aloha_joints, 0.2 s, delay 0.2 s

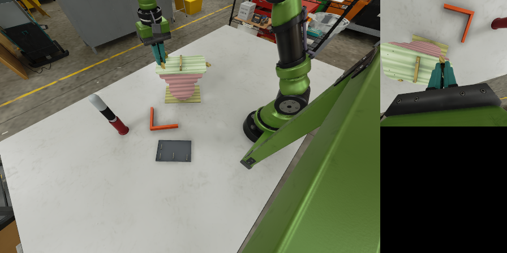R joints -13 31 18 67 -41 101 14, 446 198 1001, 0 -2 -100, 26 96 -2, 9. Camera 28 452 1291, 36 -36 -86, -71 -71 0
[-0.234, 0.539, 0.307, 1.173, -0.711, 1.761, 0.241, 0.10]

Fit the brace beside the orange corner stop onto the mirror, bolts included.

[-0.172, 0.616, 0.341, 1.103, -0.729, 1.743, -0.086, 0.07]
